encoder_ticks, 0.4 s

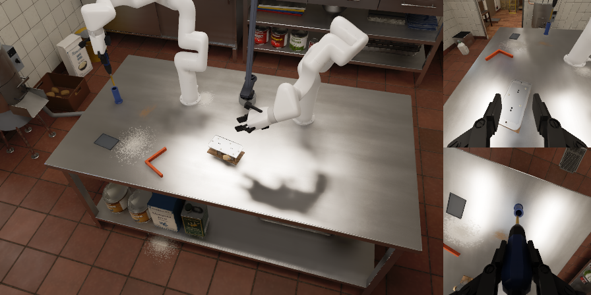R joints 3 -31 -60 115 -26 82 23, 186 -731 1073, 1 -2 -100, -95 -30 0, 32. L joints 72 -26 -50 153 75 35 -125, 392 63 973, 10 -88 -47, -99 -11 0, 50. Camera 1519 353 2156, -62 -22 -76, -28 96 -4
2078,1700,1367,3354,1747,2978,2309,32,2864,1754,1481,3789,2896,2451,623,50

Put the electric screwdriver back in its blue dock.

2087,1710,1343,3354,1748,2959,2300,1,2864,1754,1481,3789,2895,2451,623,50
